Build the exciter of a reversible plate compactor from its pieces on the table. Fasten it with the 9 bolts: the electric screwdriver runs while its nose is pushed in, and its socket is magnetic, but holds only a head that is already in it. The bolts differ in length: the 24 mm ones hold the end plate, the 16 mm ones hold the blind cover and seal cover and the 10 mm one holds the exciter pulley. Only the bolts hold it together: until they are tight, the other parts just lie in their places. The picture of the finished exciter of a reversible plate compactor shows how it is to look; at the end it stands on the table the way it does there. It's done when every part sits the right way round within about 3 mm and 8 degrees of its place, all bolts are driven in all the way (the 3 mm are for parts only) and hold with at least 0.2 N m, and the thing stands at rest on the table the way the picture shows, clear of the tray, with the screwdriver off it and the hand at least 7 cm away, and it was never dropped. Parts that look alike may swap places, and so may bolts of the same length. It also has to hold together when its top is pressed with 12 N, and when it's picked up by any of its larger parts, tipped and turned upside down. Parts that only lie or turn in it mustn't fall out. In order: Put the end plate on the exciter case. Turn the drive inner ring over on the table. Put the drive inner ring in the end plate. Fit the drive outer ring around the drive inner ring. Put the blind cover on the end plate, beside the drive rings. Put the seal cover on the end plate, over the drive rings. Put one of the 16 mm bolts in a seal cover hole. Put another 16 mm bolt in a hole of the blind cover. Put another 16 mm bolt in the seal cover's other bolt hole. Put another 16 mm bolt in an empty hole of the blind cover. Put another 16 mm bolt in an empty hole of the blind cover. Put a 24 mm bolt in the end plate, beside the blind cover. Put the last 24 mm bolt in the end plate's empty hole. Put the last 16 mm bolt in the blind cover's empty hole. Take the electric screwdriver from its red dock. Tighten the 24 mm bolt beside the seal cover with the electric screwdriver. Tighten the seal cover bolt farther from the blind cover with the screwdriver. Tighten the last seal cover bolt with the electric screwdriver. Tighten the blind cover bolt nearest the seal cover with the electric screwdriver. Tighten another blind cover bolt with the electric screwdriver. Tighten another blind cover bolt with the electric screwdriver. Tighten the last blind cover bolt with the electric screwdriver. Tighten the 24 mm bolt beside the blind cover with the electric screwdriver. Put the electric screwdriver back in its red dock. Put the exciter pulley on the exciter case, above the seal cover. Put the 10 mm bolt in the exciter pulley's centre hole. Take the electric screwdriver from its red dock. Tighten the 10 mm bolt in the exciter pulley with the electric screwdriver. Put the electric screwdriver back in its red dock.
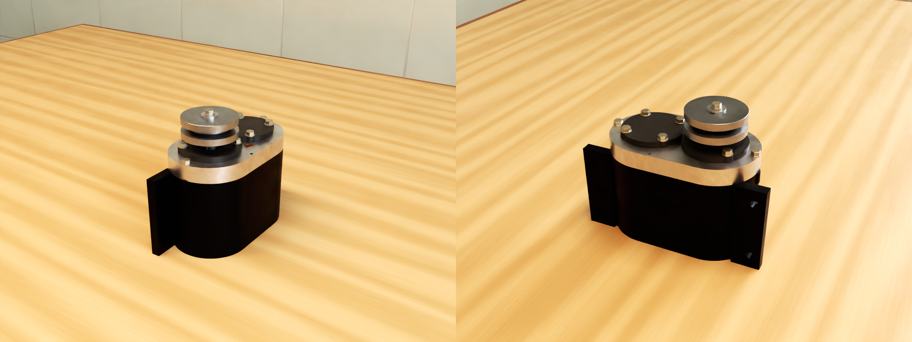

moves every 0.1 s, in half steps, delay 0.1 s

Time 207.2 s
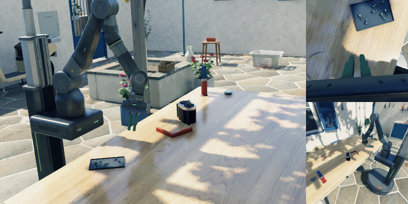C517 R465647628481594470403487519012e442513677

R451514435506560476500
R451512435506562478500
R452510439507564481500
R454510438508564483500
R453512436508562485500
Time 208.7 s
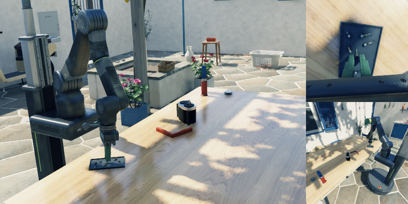C517 R442665596493600498472500596012e433525639

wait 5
R499500502500498500500
R499504502500494500500
R499508502500490500500
R501510502500490500500
R501510502500492500500
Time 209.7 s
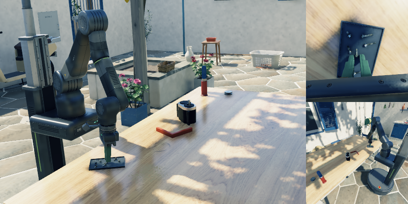C517 R442666596493600498467500594012e433526639

R499512502
R499512502
hold
R500500500499500498500
hold
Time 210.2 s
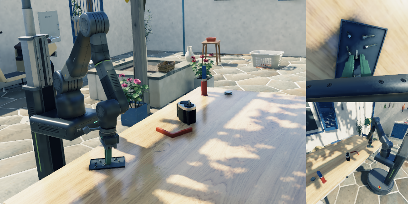C517 R442669596493600498464500593012e434528638

hold
hold
R499498502500500500488
hold
hold
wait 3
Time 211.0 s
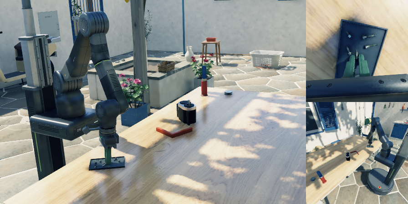C517 R442669596494600498464500593008e434528637

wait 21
R501488502
R501472502
R504458507502498499500
R511448518503494497500
R526448534509490493500
R542454553514484490500
